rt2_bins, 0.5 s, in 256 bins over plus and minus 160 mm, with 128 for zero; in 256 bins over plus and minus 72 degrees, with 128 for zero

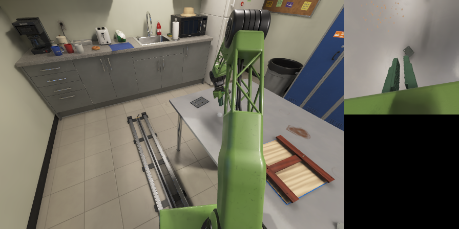R 826 -268 82, -26 -25 -93, -70 72 0, 12. Base. Head -5 42. Camera 24 189 748, 74 -7 -67, -9 -100 0

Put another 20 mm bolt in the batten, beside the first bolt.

0 128 128 128 128 128 128 226 189 151 134 128 128
